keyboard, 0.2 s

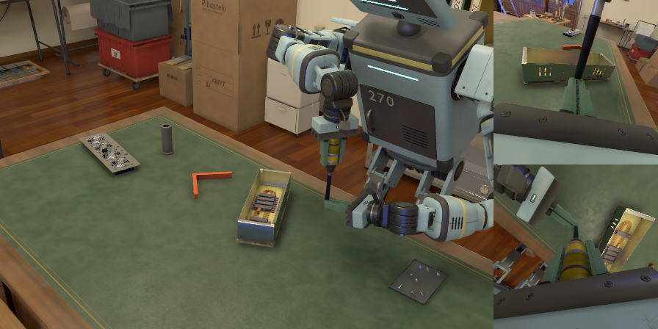R 237 669 1252, 0 100 0, -95 0 -30, 33. L 246 805 1247, -80 18 57, 58 0 82, 2. Base. Camera 918, 1 48 88, 100 -2 0

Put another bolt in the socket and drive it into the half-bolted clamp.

R> f2 x32 L> x2
